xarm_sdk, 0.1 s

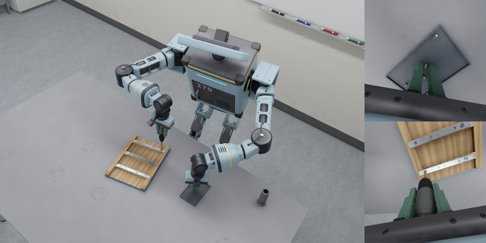R 454 -124 933, -1 0 -100, 0 -100 0, 31. L 575 146 780, 0 -1 -100, -47 88 0, 12. Base. Camera 1515 462 2212, -65 -29 -70, -47 88 7
right.set_servo_cartesian([453.9, -123.6, 932.8, 179.9, 0.5, 0.1])
right.set_gripper_position(236)
left.set_servo_cartesian([575.2, 146.0, 780.1, -179.7, -0.2, -152.1])
left.set_gripper_position(89)
base.move(0.0, 0.0, 0.0)

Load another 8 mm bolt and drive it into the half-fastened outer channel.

right.set_servo_cartesian([453.9, -123.6, 928.9, 180.1, 0.5, 0.1])
right.set_gripper_position(0)
left.set_servo_cartesian([575.7, 146.4, 778.1, -179.8, -0.2, -152.1])
base.move(0.0, -0.1, 0.0)
